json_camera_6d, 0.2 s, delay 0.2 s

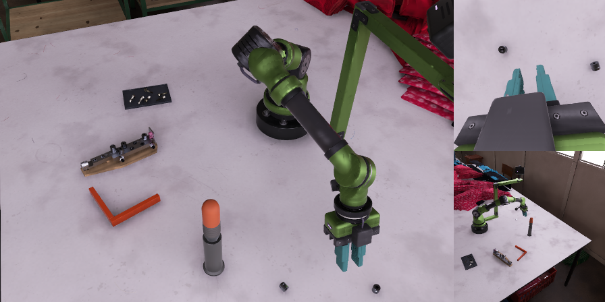R 252 225 890, 10 86 50, -95 23 -22, 24. Camera 858, -1 -71 -70
{"arm": {"position": [0.252, 0.225, 0.890], "rotation": [0.302, 0.449, -0.841, -0.948, 0.232, -0.217], "gripper": 0.024}}

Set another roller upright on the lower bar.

{"arm": {"position": [0.305, 0.249, 0.884], "rotation": [0.459, 0.300, -0.836, -0.867, 0.355, -0.349], "gripper": 0.024}}
